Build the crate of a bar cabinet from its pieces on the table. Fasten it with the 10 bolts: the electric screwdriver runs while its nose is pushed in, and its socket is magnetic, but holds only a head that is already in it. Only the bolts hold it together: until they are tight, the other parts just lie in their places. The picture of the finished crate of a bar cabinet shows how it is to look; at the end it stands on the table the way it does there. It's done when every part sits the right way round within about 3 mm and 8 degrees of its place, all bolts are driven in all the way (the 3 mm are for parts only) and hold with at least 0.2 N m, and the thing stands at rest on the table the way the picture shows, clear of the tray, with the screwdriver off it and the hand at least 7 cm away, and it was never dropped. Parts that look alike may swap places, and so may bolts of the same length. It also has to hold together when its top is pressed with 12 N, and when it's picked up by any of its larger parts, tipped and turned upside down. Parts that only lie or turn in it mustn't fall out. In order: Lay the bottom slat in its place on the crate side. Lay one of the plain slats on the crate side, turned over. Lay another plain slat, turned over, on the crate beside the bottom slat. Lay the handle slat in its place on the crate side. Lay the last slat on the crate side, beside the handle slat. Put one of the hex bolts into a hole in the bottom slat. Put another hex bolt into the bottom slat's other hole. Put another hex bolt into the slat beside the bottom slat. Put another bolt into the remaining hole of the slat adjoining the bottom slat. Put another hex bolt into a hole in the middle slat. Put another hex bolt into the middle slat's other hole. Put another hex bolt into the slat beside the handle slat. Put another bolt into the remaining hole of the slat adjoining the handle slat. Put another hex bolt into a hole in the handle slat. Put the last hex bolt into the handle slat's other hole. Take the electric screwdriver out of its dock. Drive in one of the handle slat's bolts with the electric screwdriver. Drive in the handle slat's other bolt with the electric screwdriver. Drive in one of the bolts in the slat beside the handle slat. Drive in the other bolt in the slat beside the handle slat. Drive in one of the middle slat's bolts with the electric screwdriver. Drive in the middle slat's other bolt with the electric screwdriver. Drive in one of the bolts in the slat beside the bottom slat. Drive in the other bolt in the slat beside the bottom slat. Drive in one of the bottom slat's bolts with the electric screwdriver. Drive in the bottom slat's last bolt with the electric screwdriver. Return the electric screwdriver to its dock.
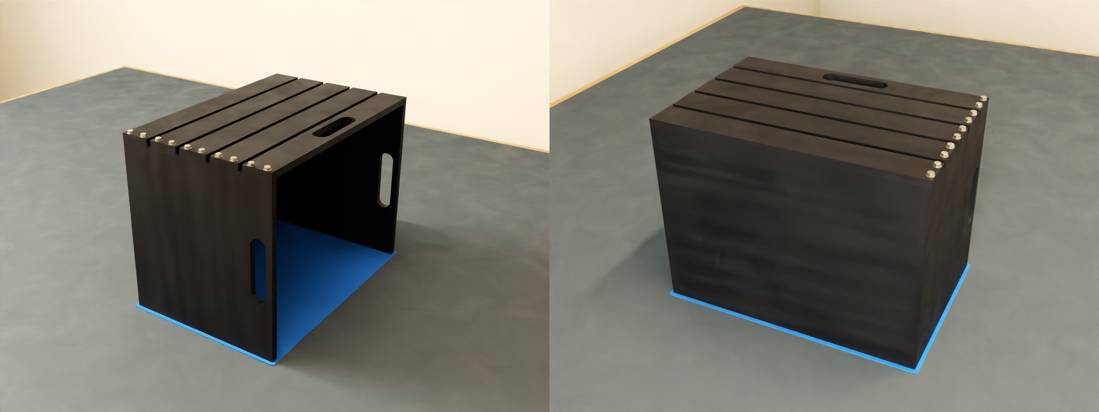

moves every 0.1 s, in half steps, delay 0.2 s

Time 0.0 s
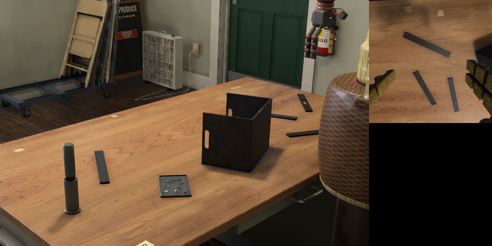C520 R634611760500600500429499430132e644465689

R501496496
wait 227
R498498498500502500493
R497506497500510500500
R495518495500520500478
R495532493500536500500
R493542494502552500468
R491552494502560500500
R489558493500564500470
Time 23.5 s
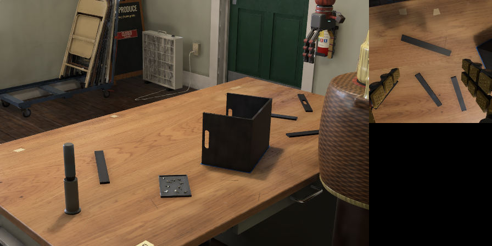C520 R633615760500600499419499441115e644467692

R488560491500566500500
R486558491502566500473
R484558490502564500500
R484558490502564500500
R485560493502566500500
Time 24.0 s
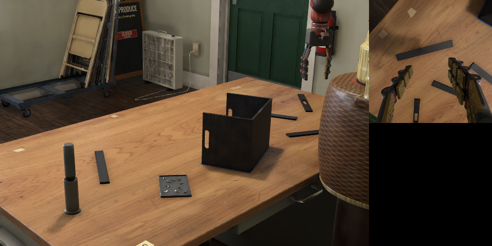C520 R630633759500600500400500503064e640477702

R488560491500566500500
R488560491500566500500
R488558491502566500500
R488558489502566500500
R486554491502564500500
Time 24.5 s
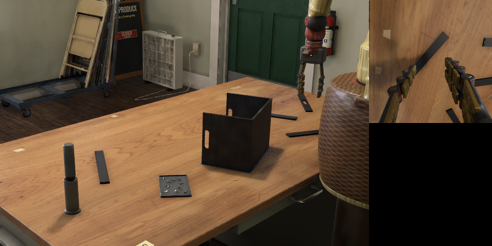C520 R626648758501600500416501555060e636486709

R486552491502562500500
R489550493502558500500
R495542497502540500500
R498534498502522500500
R500518498
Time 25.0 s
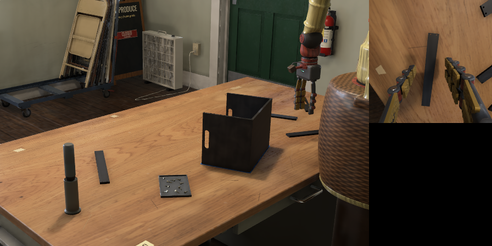C520 R623664756501600500460501592060e632498716

hold
hold
R499496496500500500500
hold
R500496498
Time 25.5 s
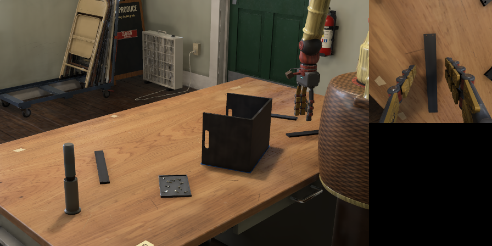C520 R623669756501600500470500595060e632502718

hold
hold
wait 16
R502508498
R504522499500500500491
R506540501
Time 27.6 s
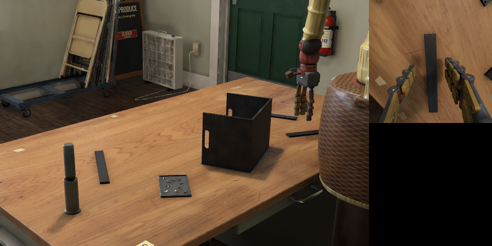C520 R623669756501600500470500595060e632502718

R507552506502500502483
R507552504
R505544503
R502532500
R501526494
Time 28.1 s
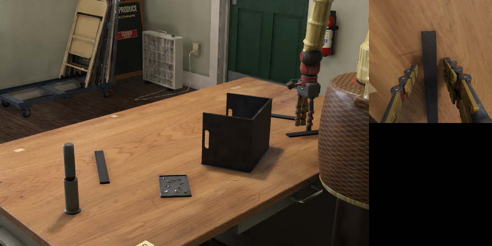C520 R624682758500600500470500595044e632514725

R501514496
hold
hold
hold
hold
hold
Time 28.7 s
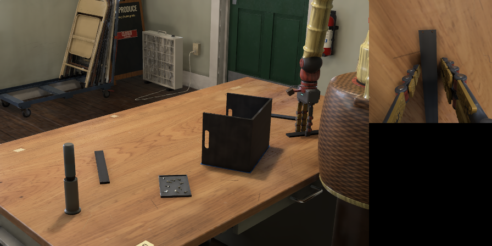C520 R625686757500600500470500595043e632517726

R499496496500500500477
hold
R500496498
hold
hold
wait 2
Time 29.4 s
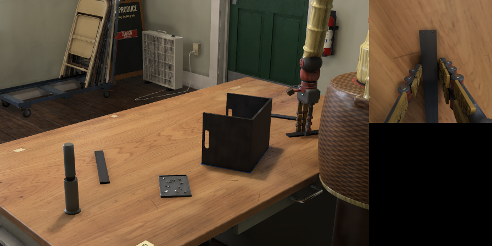C520 R625686757500600500470500595031e632517726

hold
hold
hold
hold
hold
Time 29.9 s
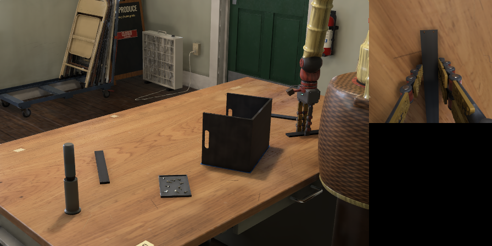C520 R625686757500600500470500595031e632517726

hold
hold
hold
hold
hold
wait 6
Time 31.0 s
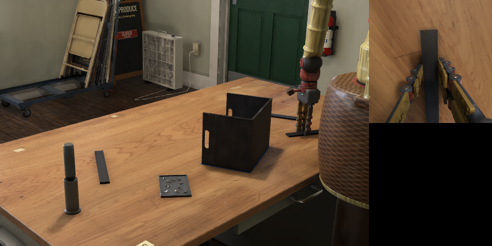C520 R625686757500600500470500595030e632517726

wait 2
R500482498
R500462500
R502432500
R504410499
R504394499
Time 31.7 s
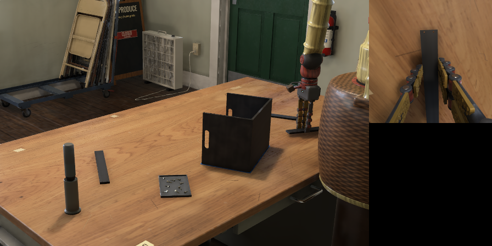C520 R625682758500600501470499595030e632514725

R502388500
R500386500
R500388500
R499388496
R498388491498498500500
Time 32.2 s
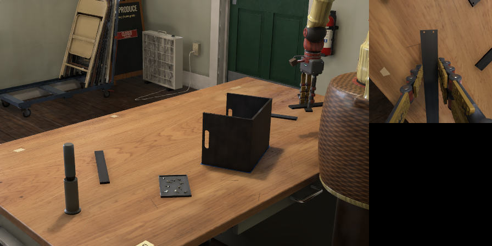C520 R625654758500600501470499595030e635492713

R491398486498482500500
R480416479498462500500
R471446473498444498500
R468472468498434498500
R467490466498432500500
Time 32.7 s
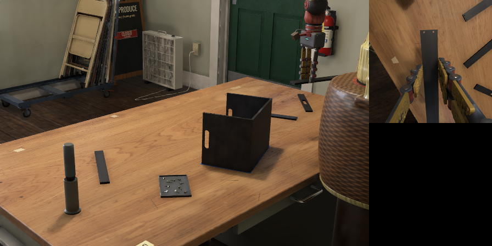C520 R622628754500600501447499585030e637473696

R470490469500432502500
R473490467500430502500
R473490467500430500500
R469490466500432500500
R467492466500432500500
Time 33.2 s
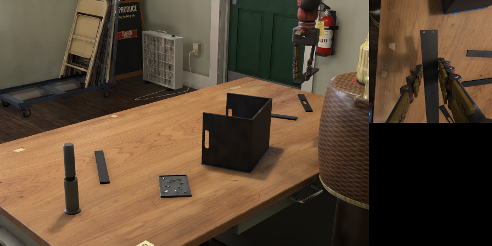C520 R614626747500600501409500542030e634470691

R466492468500432500500
R466492468500430500500
R469492464498430500500
R470492462498432500500
R469492464500432502500
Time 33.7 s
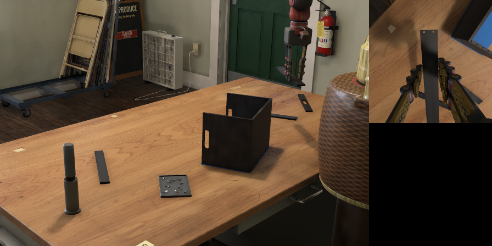C520 R605625738500600500402500479030e629468686

R468494468500432502500
R471496467500432500500
R469498466500430500500
R468498468500430502500
R468498470500432502500
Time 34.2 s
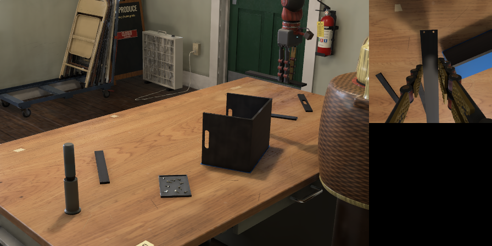C520 R597624730500600500434500425030e626467681

R470500470500432500500
R470502469500430500500
R471502467500430500500
R471502467500432502500
R468500468498432502500
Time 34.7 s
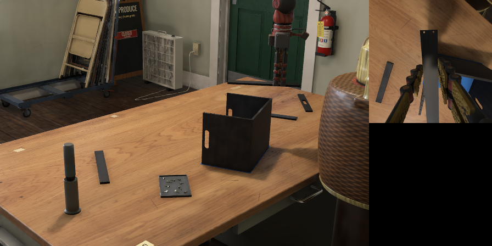C520 R588625722501600500493500400030e621467677

R468500468498432500500
R468500468500430500500
R472502469500430502500
R474502469500432502500
R478504470500432502500
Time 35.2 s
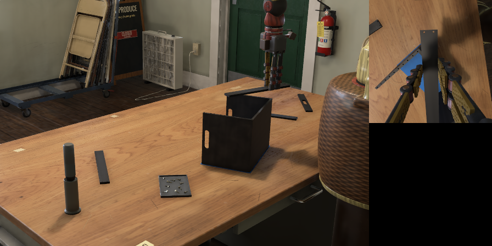C520 R579626713501600500554499416030e616467673

R478508472500434500500
R480514473500440500500
R486524482498462502500
R495530493498486502500
R502522500
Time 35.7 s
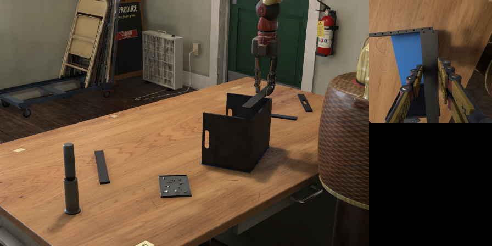C520 R572629706501600501592499460030e611468671

hold
hold
hold
hold
hold
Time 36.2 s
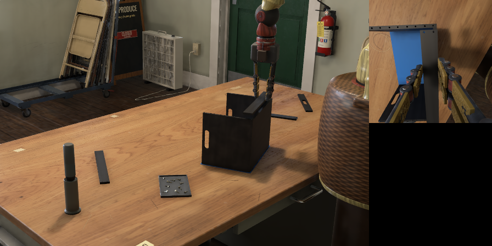C520 R572633705501600500592499462030e608471673

hold
hold
hold
hold
hold
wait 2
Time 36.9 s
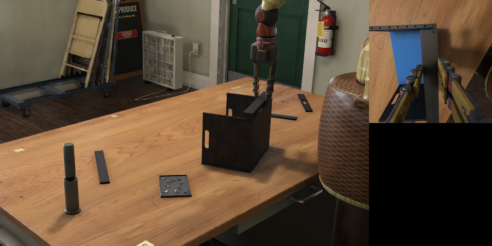C520 R572633705501600500592499462030e608471673

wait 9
R504498501
R506504508
R508512512502500500500
R508516512
R508514510
R505510505
R504506501
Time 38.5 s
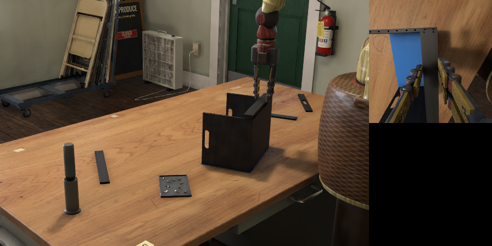C520 R573636707501600500592499462030e607473675

hold
hold
hold
hold
hold
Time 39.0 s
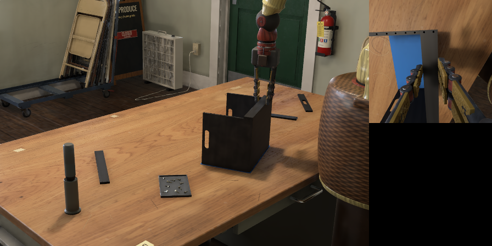C520 R573638708501600500592499462030e607474676

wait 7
R502498498500500502514
R502498498500500502506
hold
hold
hold
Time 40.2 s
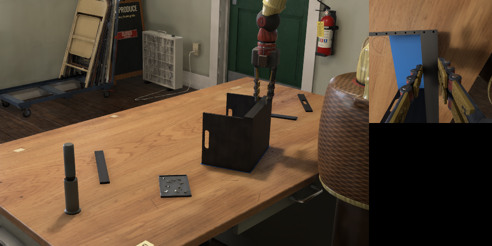C520 R573638708500600500592500462030e607474676

hold
R502494500500500500505
R502478500
R502462500
R504456499
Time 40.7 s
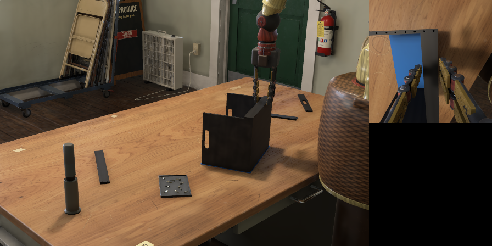C520 R573638708500600500592500462036e607474676

R504460501
R502476500
hold
R502498500
hold
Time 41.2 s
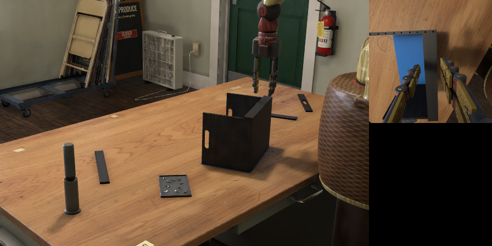C520 R573629708500600501592500462042e611469672

hold
hold
hold
hold
hold
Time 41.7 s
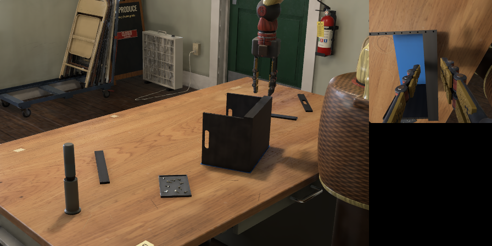C520 R573629708500600500592500462042e611469672

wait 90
R503496505500502500500
R498492518500508500500
R493486539500520500505
R489484565502534500500
R489484586502542500509
